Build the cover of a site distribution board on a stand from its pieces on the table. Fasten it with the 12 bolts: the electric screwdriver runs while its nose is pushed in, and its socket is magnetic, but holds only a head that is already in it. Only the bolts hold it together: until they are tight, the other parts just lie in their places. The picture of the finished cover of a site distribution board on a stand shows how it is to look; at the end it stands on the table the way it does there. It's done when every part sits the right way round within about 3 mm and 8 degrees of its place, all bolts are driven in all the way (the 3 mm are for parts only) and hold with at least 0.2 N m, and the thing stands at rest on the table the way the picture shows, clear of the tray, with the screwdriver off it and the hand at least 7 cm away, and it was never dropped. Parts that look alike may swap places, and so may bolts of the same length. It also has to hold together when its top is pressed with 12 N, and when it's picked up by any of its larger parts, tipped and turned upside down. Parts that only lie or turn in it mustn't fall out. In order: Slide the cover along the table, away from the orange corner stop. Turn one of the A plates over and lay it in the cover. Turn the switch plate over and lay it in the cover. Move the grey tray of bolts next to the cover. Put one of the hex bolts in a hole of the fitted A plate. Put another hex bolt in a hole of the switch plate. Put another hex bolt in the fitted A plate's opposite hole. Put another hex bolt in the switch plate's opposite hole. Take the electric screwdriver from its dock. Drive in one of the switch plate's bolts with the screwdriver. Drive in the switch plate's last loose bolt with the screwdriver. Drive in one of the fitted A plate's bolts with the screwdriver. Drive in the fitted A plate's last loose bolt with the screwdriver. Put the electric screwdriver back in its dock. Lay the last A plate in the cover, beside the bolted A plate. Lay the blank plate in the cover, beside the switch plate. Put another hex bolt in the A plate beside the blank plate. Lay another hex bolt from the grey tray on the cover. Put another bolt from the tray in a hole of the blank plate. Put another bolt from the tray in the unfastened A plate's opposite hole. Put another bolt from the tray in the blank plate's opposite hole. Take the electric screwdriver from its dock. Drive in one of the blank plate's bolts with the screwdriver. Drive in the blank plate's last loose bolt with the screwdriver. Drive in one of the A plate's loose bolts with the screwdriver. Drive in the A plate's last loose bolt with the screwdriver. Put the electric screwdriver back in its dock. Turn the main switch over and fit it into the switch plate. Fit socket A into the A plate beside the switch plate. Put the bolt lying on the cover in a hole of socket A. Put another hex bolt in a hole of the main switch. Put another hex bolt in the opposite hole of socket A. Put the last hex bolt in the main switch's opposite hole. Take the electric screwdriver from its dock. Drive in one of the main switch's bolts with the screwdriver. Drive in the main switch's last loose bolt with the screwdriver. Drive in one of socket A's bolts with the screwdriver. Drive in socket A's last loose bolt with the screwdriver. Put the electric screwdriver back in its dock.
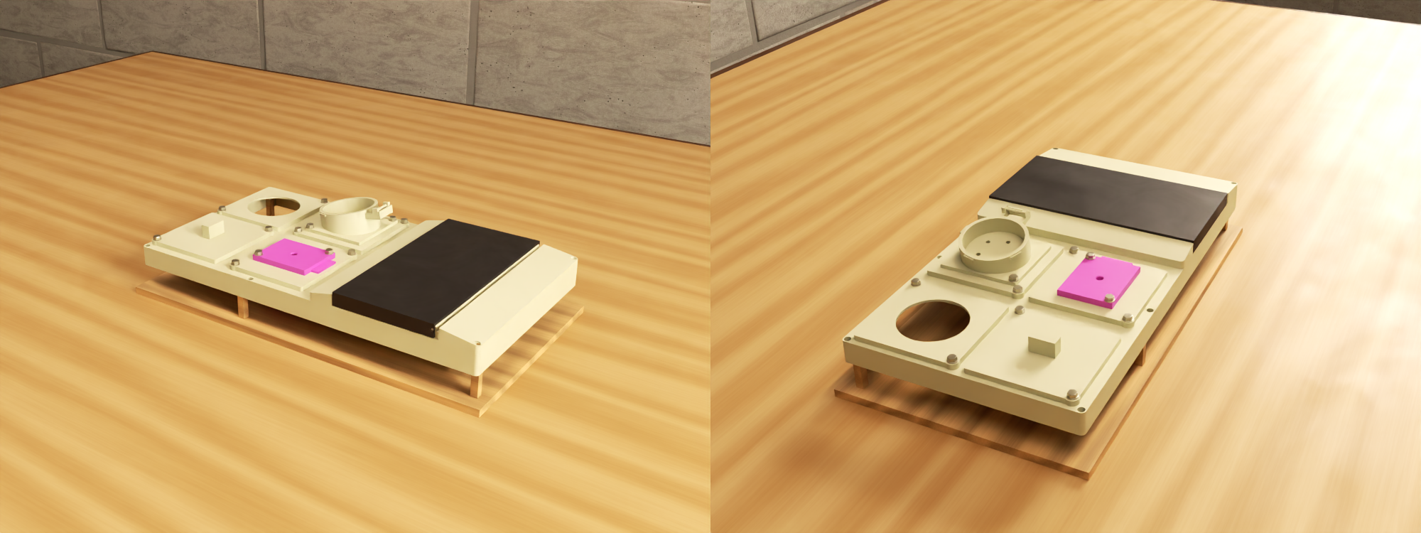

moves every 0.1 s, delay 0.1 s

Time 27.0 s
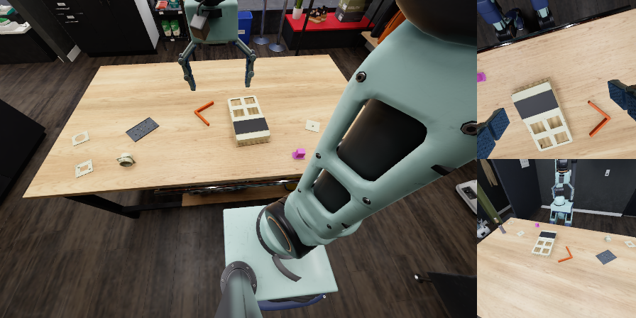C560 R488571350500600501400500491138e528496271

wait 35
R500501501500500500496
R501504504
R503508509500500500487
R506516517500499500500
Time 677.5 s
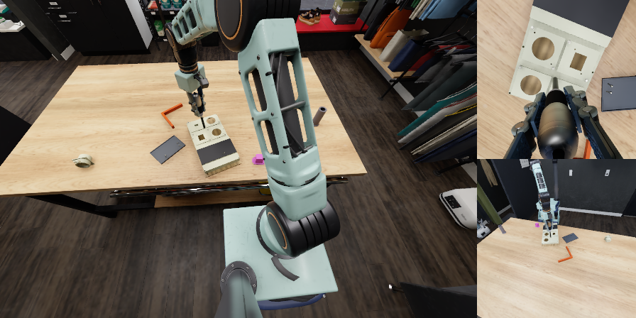C560 R457625386498600499449498414031e507521322

R492500500502501491500
R488501499502500487500
R485501499501500485500
R485502498502500485500
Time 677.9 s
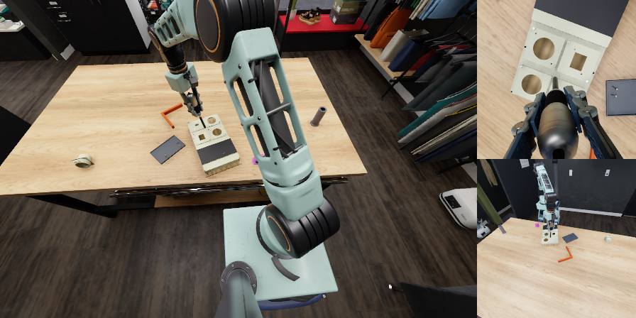C560 R453625385513599501449507414031e499525321

R484504498502500485500
R485504498502499486500
R486505499501499487500
R490502499501500492500
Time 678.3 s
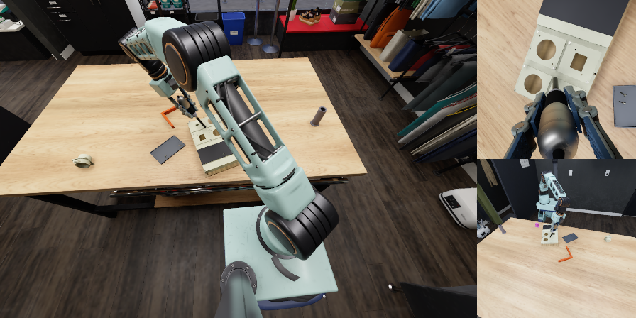C560 R447627384536593503452521415031e484538322

R495498500
R497494500
R497492500
R497492500
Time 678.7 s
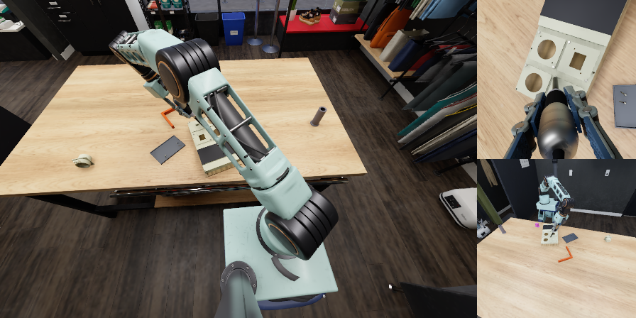C560 R444626384540591503453524415031e478544323

R497492502500500502500
R495489506500500507500
R492485510499501513500
R489488512498501518500
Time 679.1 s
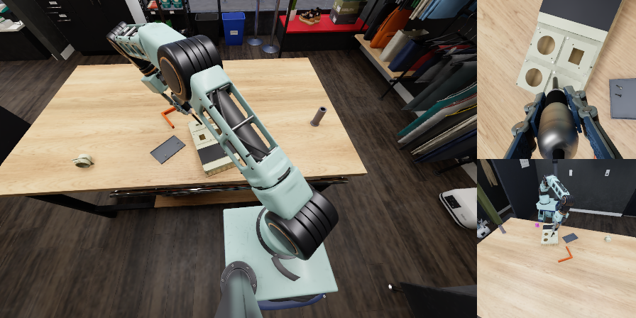C560 R443622386534594503451520415031e479543323

R487495514498500521500
R487501513499499520500
R489503511499499517500
R492504507499499511500
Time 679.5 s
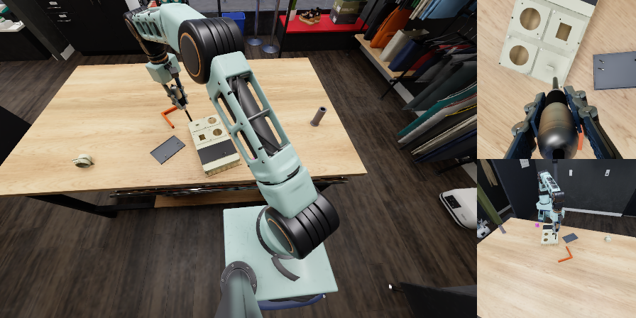C560 R438621391509600501448505415031e489537326

R497503503499500505500
R499502500500500502500
hold
hold
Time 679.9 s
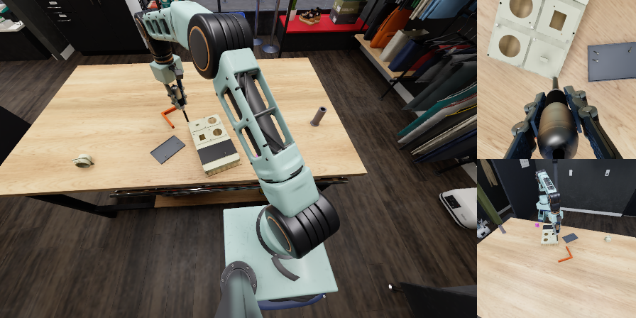C560 R436622393498600499448499414031e493536328

hold
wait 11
R502501501
R504502502
R504503502
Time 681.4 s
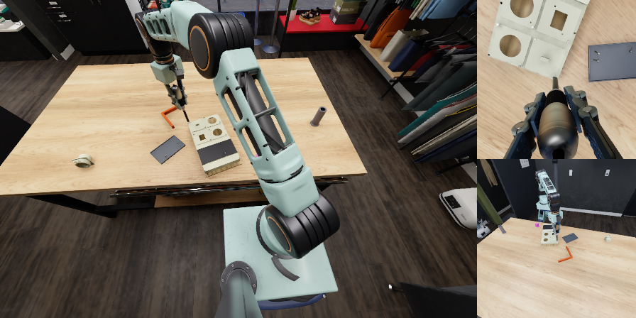C560 R436623393498600500448499414031e493536328

R502502500
R500502499
R500502500
R500503500
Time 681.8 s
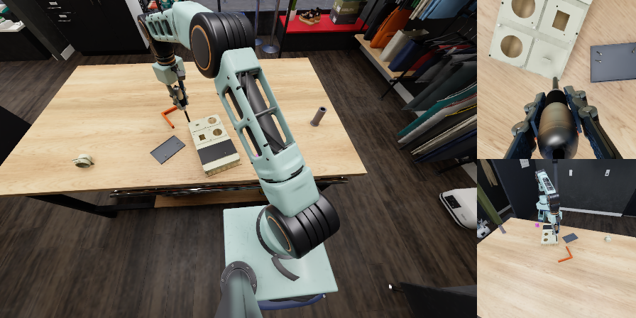C560 R437624394498600500448499414031e494536328

R500504500
R500504500
R501504500
hold
R500504500
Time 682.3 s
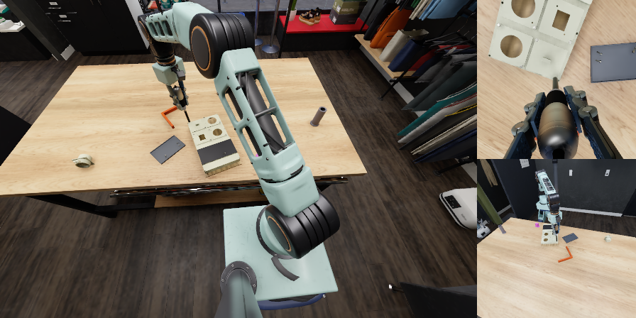C560 R437624394498600500448499414031e494536329

hold
R499505500
hold
hold
